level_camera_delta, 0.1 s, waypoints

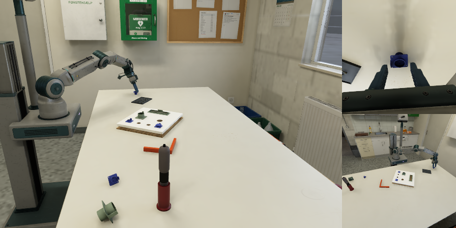R -269 532 2008, 33 94 10, -29 0 96, 48. Base. Camera 569, 1 34 94, 100 -2 0

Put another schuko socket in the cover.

R500500500500500501500
